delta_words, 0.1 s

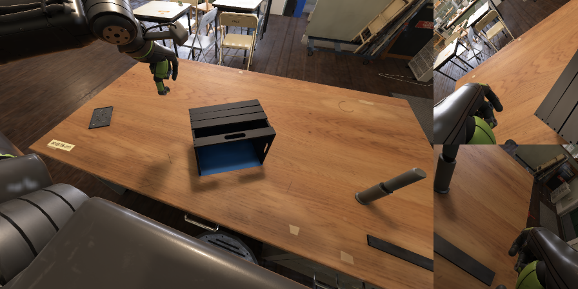R 681 477 -51, 0 100 0, 39 0 92, 29, tips 16 16 107, 16 77 107, 6 44 74, -10 40 66, -21 39 59. L -133 278 414, 0 100 0, -18 0 -98, 29, tips 16 -17 107, 16 -77 107, 6 -44 74, -10 -41 66, -21 -39 60. Base. Camera 596, 0 80 59, 100 0 0

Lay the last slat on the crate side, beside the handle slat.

R left 1 down 1 open 1t500499500i500500500m500500500r499500500l500500500 L right 0 tipaway 0t500500500i500500500m500500500l500500499 B500500500
